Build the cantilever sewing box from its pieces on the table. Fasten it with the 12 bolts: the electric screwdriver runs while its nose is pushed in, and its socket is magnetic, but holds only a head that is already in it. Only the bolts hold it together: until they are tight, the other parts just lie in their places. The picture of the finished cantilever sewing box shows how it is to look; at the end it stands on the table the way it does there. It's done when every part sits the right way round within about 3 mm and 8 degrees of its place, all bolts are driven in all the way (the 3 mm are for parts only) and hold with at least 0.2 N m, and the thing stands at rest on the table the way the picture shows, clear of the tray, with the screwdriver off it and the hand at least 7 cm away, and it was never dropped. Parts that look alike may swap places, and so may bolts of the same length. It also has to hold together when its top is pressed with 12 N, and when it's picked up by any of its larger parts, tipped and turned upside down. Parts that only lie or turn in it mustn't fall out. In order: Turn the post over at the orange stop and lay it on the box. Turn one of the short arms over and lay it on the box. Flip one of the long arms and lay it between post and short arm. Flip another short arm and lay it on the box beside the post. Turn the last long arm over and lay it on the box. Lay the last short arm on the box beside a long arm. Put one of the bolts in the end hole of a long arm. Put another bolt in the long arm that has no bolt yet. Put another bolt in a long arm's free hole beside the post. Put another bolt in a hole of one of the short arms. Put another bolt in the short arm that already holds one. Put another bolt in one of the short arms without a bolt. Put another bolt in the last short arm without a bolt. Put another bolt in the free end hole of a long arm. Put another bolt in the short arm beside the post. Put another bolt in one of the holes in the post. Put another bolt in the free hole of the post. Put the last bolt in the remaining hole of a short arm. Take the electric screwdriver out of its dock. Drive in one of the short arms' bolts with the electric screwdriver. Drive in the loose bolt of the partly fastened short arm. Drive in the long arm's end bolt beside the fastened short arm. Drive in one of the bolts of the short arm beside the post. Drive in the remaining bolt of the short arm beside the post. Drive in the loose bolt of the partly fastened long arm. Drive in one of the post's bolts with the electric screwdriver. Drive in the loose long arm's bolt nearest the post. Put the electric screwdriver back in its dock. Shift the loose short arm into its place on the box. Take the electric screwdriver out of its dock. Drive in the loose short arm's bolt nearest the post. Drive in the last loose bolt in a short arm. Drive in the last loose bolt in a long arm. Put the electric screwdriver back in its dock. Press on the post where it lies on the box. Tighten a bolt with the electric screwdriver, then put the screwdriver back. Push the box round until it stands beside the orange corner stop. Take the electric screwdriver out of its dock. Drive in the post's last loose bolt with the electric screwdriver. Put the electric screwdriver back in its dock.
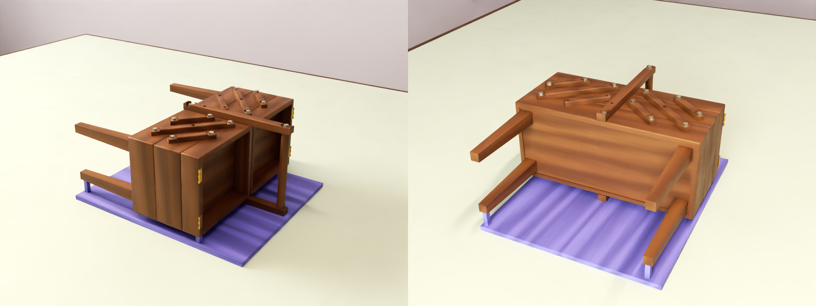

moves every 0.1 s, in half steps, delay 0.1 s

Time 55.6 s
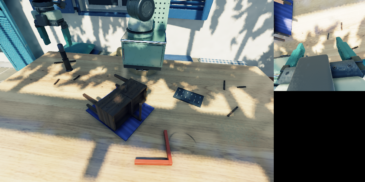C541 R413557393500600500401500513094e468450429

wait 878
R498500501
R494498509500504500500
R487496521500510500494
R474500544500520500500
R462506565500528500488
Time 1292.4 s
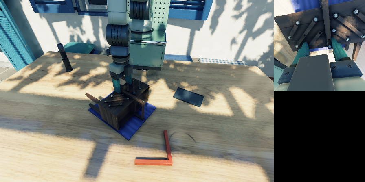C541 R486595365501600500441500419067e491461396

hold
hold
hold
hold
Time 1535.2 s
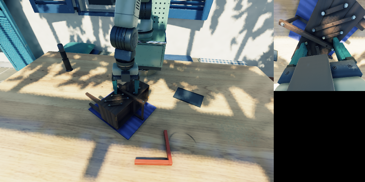C541 R490595357498600500400498491078e503463391

hold
hold
hold
hold
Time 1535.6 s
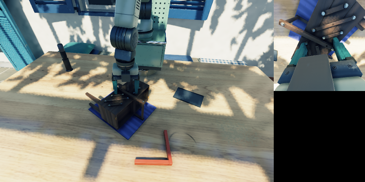C541 R490595357498600500400498491078e504463391

hold
hold
hold
hold
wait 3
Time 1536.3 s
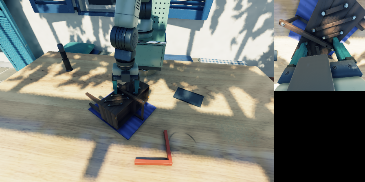C541 R490595357498600500400498491078e504463391

hold
hold
hold
hold
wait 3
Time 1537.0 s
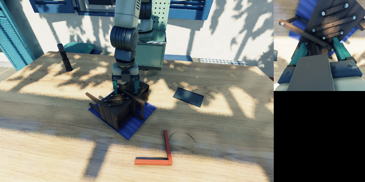C541 R490595357498600500400498491077e504463391

hold
hold
hold
hold
hold
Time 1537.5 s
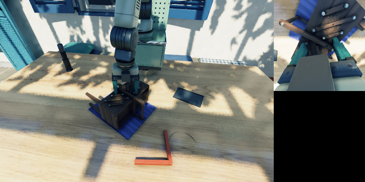C541 R490595357498600500400498491077e504463391

hold
hold
hold
hold
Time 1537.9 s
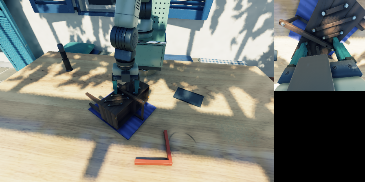C541 R490595357498600500400498491077e503463391

hold
hold
hold
hold
hold
